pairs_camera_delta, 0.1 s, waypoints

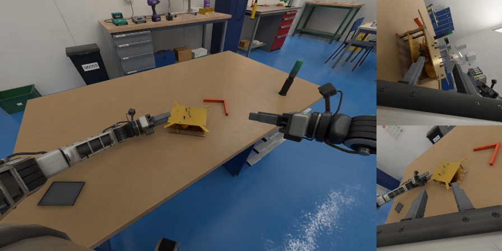R 208 -28 419, -68 -22 70, 73 -10 67, 50. L -96 -37 639, 88 -34 34, 25 -27 -93, 58. Base. Head 14 45. Camera 507, 0 -71 -71

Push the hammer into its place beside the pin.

R: position x=-1 y=+0 z=+0 rotation rx=+0.0 ry=+0.0 rz=-0.1 | L: position x=+0 y=+4 z=-4 rotation rx=+0.8 ry=-0.4 rz=-0.1 | base forward=+0 left=+0 turn_left=+0.0 | head pan=-0.6 tilt=+0.0
